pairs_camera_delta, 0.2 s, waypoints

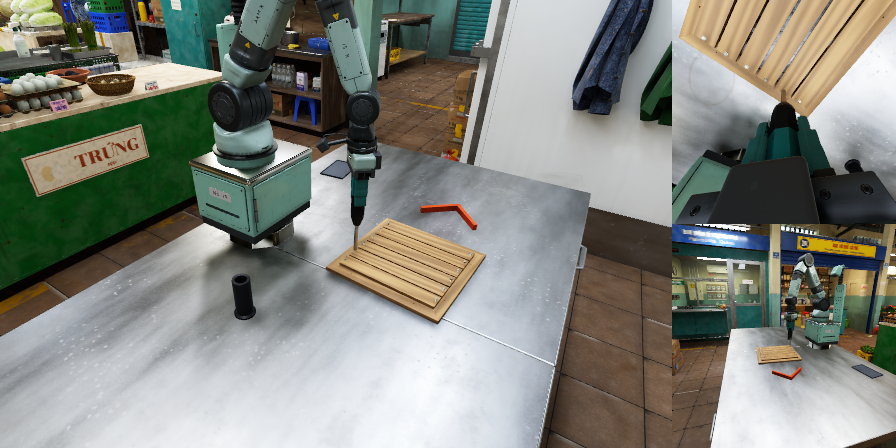R 55 -65 973, -2 85 53, 15 53 -84, 32. Camera 649, 2 -85 -53

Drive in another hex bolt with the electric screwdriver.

position x=-1 y=+2 z=+2 rotation rx=+0.1 ry=+0.0 rz=+0.0 grip=-10
